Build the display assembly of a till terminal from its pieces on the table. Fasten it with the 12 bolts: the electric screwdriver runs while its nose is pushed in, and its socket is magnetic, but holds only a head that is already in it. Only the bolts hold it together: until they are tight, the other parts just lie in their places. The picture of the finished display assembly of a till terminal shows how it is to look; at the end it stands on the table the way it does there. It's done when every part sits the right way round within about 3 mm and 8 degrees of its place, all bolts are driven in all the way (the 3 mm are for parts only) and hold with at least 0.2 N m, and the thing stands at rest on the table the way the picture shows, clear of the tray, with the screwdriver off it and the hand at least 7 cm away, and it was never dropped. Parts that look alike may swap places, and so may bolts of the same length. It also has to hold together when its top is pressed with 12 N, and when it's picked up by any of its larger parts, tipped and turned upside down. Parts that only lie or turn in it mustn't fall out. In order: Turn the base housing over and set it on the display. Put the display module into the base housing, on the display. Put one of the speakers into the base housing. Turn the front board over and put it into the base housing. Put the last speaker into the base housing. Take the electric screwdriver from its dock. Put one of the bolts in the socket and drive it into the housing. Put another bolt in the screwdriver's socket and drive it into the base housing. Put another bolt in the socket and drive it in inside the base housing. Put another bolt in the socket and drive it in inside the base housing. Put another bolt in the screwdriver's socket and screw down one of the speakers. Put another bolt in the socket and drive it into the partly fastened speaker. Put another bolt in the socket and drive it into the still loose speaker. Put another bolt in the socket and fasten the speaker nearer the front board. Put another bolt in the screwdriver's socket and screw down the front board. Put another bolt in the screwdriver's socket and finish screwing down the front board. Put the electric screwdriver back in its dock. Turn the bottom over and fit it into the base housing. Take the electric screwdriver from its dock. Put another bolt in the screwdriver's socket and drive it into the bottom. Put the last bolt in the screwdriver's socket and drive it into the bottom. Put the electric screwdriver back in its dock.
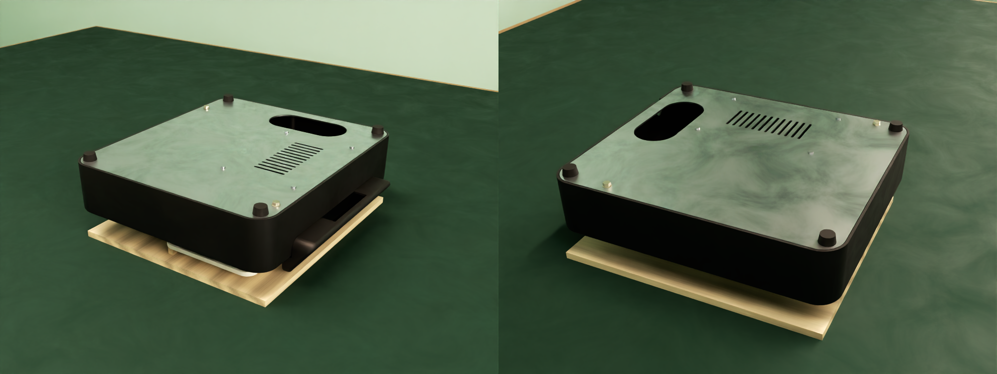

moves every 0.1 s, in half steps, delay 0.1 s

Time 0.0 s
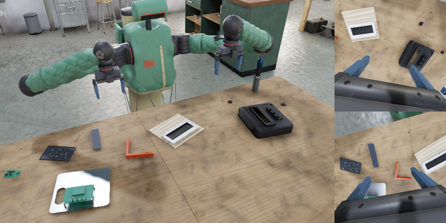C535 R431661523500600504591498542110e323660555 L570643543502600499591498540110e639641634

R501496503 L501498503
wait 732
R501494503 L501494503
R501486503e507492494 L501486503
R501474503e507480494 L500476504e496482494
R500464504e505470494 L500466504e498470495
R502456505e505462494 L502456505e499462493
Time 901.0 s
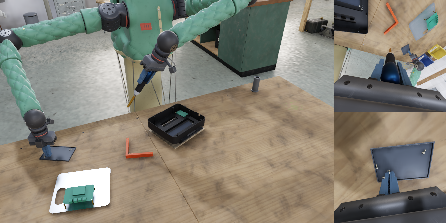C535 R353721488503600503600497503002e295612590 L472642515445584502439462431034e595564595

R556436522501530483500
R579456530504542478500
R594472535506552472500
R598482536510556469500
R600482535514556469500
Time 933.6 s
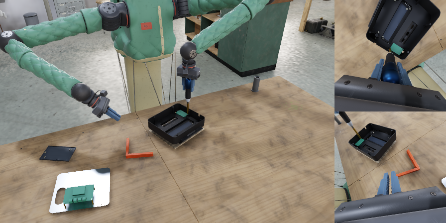C535 R439691518574567497498498400007e299614584 L526678558500600502410499544034e624568618

R549504518498502508500 L501506503
R571506526501502512500 L501508503
R586508533502502514500 L501508503
R595510537500504513500
R594510535500504513500e568544425
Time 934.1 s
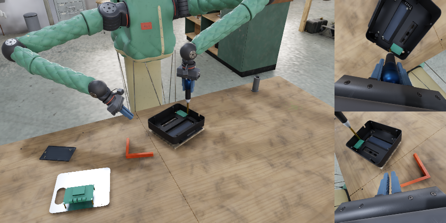C535 R456694524567574496496498400007e306621575 L526678558500600502410499544034e624569618

R593508537500504515500 L501504503e494510493
R595508537500504515500
R595508537502504514500
R595512537501504516500 L500506504
R593510537500504515500
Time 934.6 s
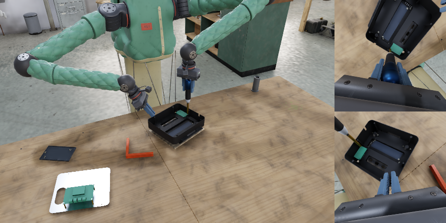C535 R483697533556582494492498400007e327632555 L526679558500600502410499544034e624569618

R590512535500504513500
R582522531501502512500e604536447
R570536526499502511500 L501506503
R546554515
R526560505
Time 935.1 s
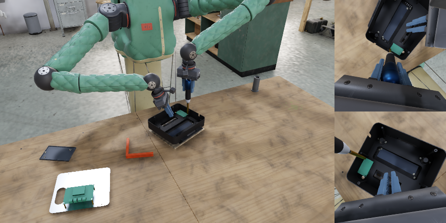C535 R505707541546589493490497401007e356646540 L526679558500600502410499544034e623569617

R513548501
R505532503
R503520503
R503514503
R502510501
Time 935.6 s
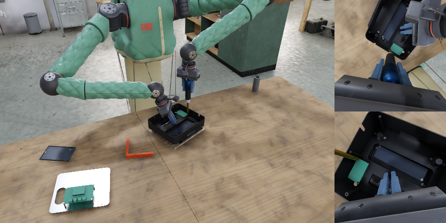C535 R507716541546588493490497401007e359651540 L526679558500600502410499544034e623569617

R500508500e508500497 L502506505
hold
L501506503
hold
hold
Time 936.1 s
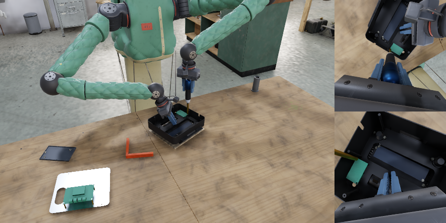C535 R507717541547588493490497401007e359650540 L526679558500600502410499544034e624569617

hold
hold
hold
L501506503
hold
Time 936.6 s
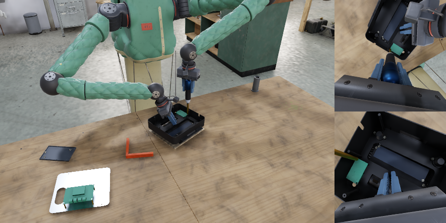C535 R507717541547588493490497401007e359651540 L526679558500600502410499544034e623569617

hold
hold
hold
hold
hold
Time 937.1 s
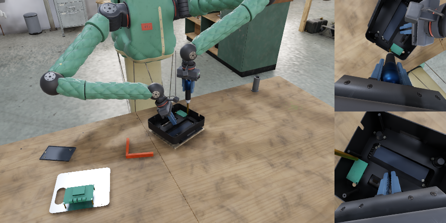C535 R507717541547588493490497401007e359651540 L526679558500600502410499544034e623570617

hold
hold
hold
hold
hold
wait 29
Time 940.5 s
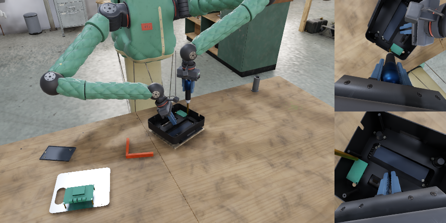C535 R507717541547588493490497401007e359650540 L526679558500600502410499544034e623570617

hold
hold
hold
hold
hold
